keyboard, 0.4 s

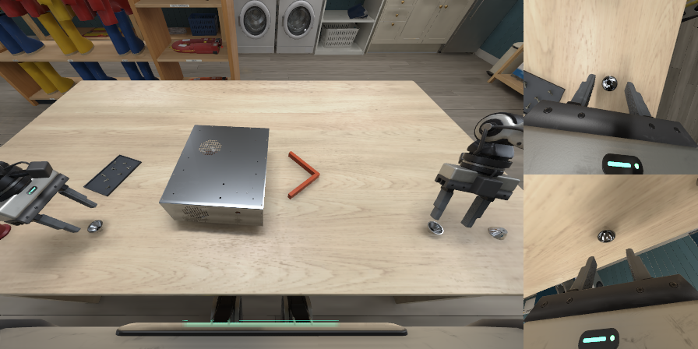R 456 419 192, -14 84 -52, 95 -4 -32, 54. L -435 419 196, 36 93 -4, -7 -2 -100, 54. Base. Head 0 52. Camera 495, 0 79 61, 100 0 0

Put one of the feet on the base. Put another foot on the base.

R> d1 f31 s1 k1 q3 j2 L> a4 f29 s4 i1 e3 j2
